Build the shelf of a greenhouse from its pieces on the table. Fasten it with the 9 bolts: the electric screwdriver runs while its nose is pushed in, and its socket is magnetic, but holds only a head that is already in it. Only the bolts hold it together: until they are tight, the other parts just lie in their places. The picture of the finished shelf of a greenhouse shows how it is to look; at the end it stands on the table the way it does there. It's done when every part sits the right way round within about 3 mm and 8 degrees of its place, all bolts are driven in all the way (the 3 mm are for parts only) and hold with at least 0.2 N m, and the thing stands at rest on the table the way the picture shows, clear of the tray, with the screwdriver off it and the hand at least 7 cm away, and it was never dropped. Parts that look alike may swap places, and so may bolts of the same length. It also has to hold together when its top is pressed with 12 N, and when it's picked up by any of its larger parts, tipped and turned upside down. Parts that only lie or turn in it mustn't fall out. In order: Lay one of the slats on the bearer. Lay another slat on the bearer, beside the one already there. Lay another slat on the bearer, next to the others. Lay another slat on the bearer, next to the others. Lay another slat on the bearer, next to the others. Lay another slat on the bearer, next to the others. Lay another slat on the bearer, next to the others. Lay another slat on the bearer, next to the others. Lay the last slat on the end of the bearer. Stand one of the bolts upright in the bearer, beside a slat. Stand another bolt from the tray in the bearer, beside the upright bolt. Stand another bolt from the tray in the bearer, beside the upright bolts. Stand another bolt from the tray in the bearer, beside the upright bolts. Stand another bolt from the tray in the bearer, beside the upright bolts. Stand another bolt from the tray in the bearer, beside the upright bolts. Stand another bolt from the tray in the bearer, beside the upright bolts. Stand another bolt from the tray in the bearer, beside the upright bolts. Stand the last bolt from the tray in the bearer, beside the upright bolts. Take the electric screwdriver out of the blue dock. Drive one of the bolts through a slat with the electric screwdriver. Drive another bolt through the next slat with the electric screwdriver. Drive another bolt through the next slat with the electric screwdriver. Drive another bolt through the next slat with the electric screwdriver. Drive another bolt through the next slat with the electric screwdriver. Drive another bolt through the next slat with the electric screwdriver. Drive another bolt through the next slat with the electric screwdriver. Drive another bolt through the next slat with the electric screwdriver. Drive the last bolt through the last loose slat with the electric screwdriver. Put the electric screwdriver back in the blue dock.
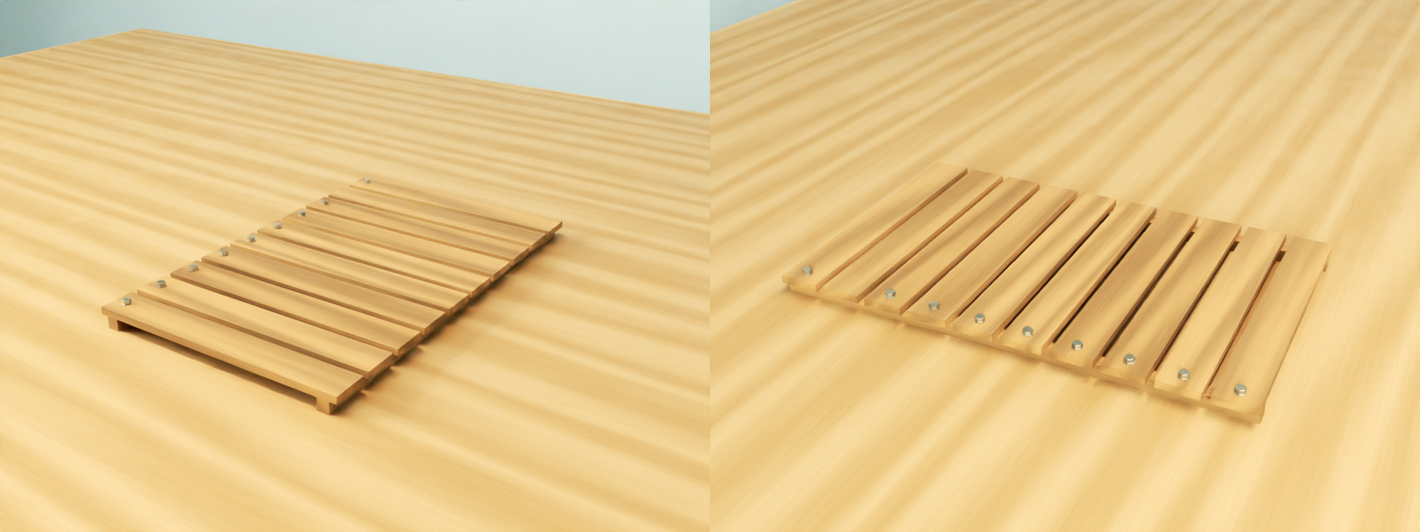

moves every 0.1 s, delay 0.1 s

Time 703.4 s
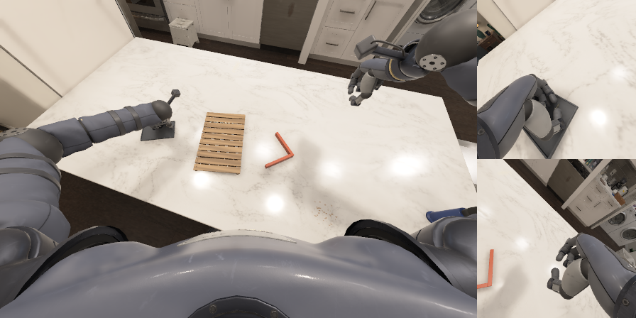C562 R580582342500600500518500598007t518532606i518562608m506544574r490541566l479539560e635555267 L415651372507599515588501453004t517467606i518440607m507457574r490460566l479461560e389575293

Li500498501
hold
hold
Lt500497500i500501501
Lt500498499i500501500m500500499l500500499
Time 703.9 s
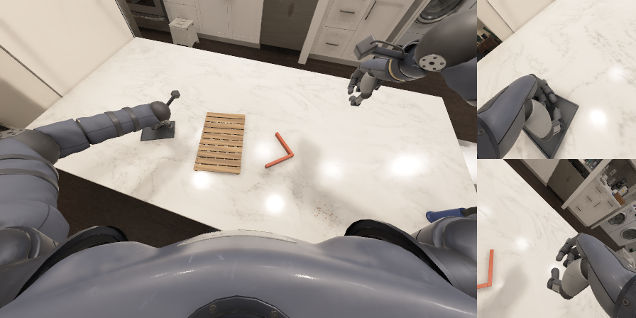C562 R580582342500600500518500598007t518532606i518562608m506544574r490541566l479539560e635555267 L415651372507599515587501451004t517467606i518440607m507457574r490460566l479461560e388575292

Lt500496498i500503499m500500497r500500497l500500498
Lt501495497i501505498l501500497
Lt501495498m500500497r500500497
Lm500500497r500500497l501500497
